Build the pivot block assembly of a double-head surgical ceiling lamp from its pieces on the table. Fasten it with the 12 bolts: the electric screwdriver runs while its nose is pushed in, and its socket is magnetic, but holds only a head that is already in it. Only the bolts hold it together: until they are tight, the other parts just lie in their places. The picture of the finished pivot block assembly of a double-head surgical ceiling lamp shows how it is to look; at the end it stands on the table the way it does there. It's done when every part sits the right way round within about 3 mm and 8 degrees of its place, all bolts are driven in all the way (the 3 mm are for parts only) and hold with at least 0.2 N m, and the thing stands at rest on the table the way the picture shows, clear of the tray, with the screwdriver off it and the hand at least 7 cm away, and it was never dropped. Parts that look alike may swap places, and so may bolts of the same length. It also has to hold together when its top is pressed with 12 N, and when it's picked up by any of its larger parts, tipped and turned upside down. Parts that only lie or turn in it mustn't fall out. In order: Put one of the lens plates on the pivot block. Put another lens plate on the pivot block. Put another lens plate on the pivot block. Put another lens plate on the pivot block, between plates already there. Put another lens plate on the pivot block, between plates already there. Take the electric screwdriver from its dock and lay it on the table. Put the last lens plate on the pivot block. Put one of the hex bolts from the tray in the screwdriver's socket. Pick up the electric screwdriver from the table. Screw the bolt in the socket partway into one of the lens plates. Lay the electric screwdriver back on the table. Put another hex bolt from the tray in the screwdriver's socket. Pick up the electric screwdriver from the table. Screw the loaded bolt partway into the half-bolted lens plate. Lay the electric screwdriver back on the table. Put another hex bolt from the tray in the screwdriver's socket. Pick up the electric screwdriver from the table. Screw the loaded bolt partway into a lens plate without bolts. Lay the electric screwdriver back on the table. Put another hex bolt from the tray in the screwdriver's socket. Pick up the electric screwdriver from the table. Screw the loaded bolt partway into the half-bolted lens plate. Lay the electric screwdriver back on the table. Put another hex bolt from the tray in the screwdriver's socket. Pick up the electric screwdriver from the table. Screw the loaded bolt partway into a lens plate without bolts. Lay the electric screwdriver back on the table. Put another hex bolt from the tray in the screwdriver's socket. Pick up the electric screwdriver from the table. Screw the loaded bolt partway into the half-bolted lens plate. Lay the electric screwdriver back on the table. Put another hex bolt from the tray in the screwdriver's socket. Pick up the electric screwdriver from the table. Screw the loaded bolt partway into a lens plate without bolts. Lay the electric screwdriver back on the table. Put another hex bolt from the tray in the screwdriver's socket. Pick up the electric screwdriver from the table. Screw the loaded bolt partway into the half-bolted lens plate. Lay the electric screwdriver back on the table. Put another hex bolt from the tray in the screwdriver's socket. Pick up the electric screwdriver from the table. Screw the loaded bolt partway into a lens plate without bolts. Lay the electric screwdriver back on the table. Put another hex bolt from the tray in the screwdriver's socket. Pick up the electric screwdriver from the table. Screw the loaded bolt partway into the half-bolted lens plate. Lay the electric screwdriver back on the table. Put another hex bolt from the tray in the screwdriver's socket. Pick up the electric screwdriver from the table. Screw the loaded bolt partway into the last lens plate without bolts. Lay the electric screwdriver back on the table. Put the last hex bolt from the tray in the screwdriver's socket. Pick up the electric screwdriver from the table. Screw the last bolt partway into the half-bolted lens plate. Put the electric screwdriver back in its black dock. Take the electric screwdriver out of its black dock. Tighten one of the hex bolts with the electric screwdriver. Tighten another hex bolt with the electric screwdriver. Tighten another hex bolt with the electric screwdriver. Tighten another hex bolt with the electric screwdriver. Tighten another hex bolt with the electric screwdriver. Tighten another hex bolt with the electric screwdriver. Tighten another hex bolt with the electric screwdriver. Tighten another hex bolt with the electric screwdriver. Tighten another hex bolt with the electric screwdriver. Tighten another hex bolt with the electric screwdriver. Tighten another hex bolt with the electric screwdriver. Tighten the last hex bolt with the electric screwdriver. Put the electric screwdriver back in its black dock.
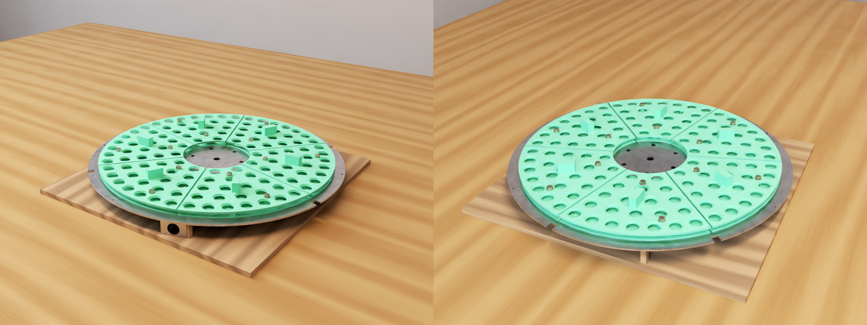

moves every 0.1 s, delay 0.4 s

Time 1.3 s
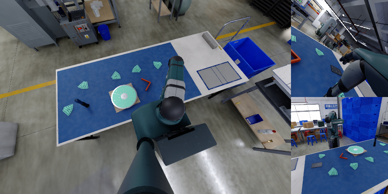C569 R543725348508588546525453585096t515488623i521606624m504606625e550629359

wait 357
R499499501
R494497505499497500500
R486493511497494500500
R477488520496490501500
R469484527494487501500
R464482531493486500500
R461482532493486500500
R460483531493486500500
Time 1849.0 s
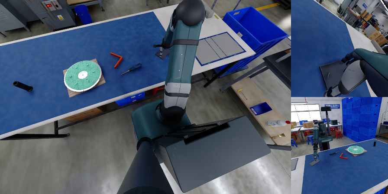C569 R536669426494600499515502599058t516497624i515595625m506544574e534550339

R498515498498499500500
R501511500
R504506501500501500500
R507503502
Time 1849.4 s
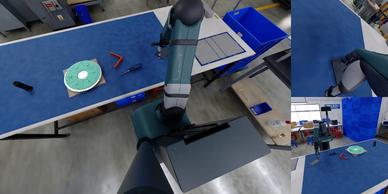C569 R531668418499598478504522598054t516500624i516594625m506544574e532549338

R508501502500502500500
R509500502500502500500
R509500500500502500500
R509500498500502500500
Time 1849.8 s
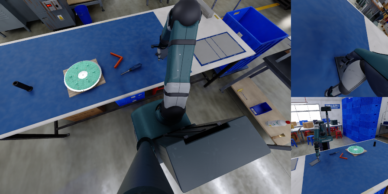C569 R531673417499597477503523597054t516500624i516594625m506544574e532551340

R508500497
R507500496500501500500
R506499495500501500500
R504496496
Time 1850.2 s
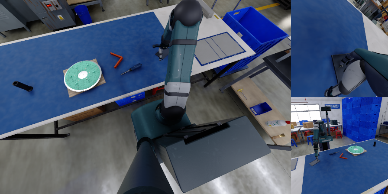C569 R534673418499597477506523597054t516500624i516594625m506544574e534552341

R502492499501500500500
R501487503505498499500
R502488507509496497500t500505498i500492495
R504497510514494495500t500510493i500487486
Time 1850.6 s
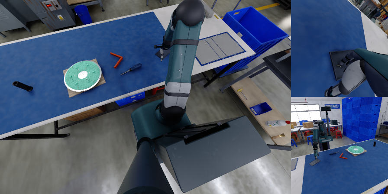C569 R537673416498597477508523597054t516500624i516594625m506544574e535551340

R505505513514494495500t500513485i501486483
R505509512510496496500t500511484i501490487
R504508509505498498500t501511488i501490494
Rt501512495i501490499
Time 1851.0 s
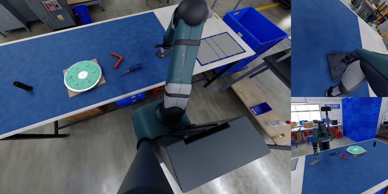C569 R538669418502599486505514599049t516502624i516589623m506544574e535548337

Ri501488500
Rt501510499i501488500
Rt501507500i501495500
R500500501i501495500
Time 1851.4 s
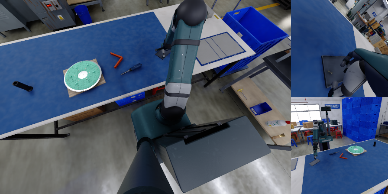C569 R540672423507600498500502600029t516516608i517575608m506544574e536550339

Rt500506500
Rt499498499i500496498
Rt500504497i501491496m500500497
Rt501510494i502487493
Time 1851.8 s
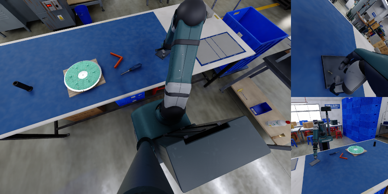C569 R541672423507600498500502600010t517528606i518562608m506543574e536550339

Rt502513494i503487493m500500497
Rt500498502i499507503m500500502
Rt499496504m500500502
hold
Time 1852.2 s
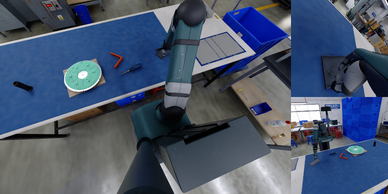C569 R541672423507600498500502600005t517531606i519558606m506543573e536550339

Rm500500502
hold
hold
hold
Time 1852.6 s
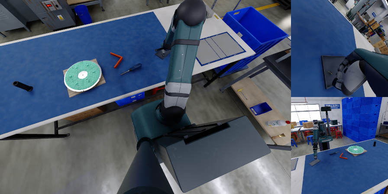C569 R541672423507600498500502600000t518535605i519556606m506543573e536550339

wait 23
R499502500500501501500
R497507501499503503500
R495511503498505504500
R494514503498505505500
R495514503499505504500
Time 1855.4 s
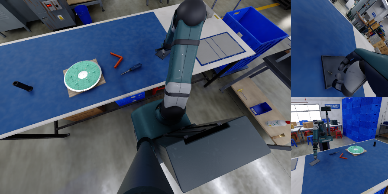C569 R540672423507600498500502600003t517534606i518560607m506543574e536550339

R497513501
R499511500
R500508500500500500500
R500505500
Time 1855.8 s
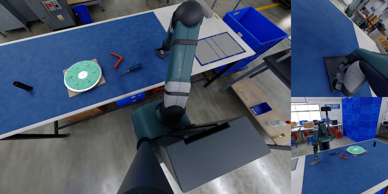C569 R538677424501600496507504600003t517534606i518560607m506543574e535553342

hold
Rt501500500
Ri499500501
Ri499500502
